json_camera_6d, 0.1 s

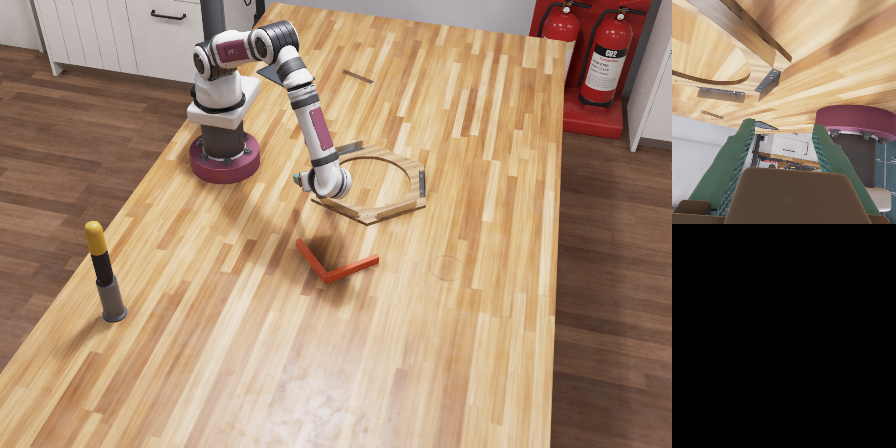R -56 -110 1646, -20 -12 97, -95 24 -17, 56. Camera 1107, 2 -75 -66
{"arm": {"position": [-0.056, -0.110, 1.646], "rotation": [0.217, 0.962, 0.168, -0.955, 0.245, -0.169], "gripper": 0.056}}

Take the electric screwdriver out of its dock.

{"arm": {"position": [-0.089, -0.091, 1.607], "rotation": [0.225, 0.974, -0.004, -0.968, 0.223, -0.118], "gripper": 0.056}}
